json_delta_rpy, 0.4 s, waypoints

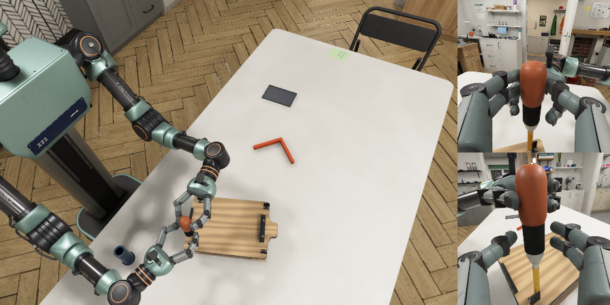R 648 -57 216, 19 98 0, 98 -19 1, 44, tips 0 -31 146, 12 30 147, -12 30 146. L 647 -47 266, 16 -99 -4, -99 -16 0, 27, tips 0 21 145, 12 -23 146, -12 -23 146. Base. Camera 949 -234 1088, -32 46 -83, 86 51 -5

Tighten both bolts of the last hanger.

{"right": {"position": {"x": -9.0, "y": -4.3, "z": -0.1}, "grip": 0.27, "thumb": {"thumb_x": 0.0, "thumb_y": 6.0, "thumb_z": 0.0}, "index": {"index_x": 0.0, "index_y": -5.0, "index_z": 0.0}, "middle": {"middle_x": 0.0, "middle_y": -5.0, "middle_z": 0.0}}, "left": {"position": {"x": -8.1, "y": -1.9, "z": -0.8}, "grip": 0.10, "thumb": {"thumb_x": 0.0, "thumb_y": -33.4, "thumb_z": -17.7}, "index": {"index_x": 0.0, "index_y": 26.3, "index_z": -10.3}, "middle": {"middle_x": 0.0, "middle_y": 28.0, "middle_z": -11.9}}}
